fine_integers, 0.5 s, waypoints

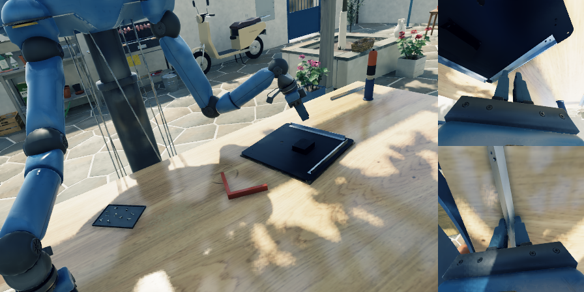R 681 -356 772, 0 0 -100, -13 99 0, 19. L 424 587 854, 29 31 -91, -73 68 0, 15. Base. Camera 1180 -143 1342, -80 35 -49, 48 86 -16
68089,-35626,77204,1995,-31345,9,1909,42355,58727,85446,-10892,25074,2424,1462,0,0,0

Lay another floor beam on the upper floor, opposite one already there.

68179,-35661,77843,1971,-31314,1,1399,42415,58696,85440,-10893,25080,2432,1462,0,4,0
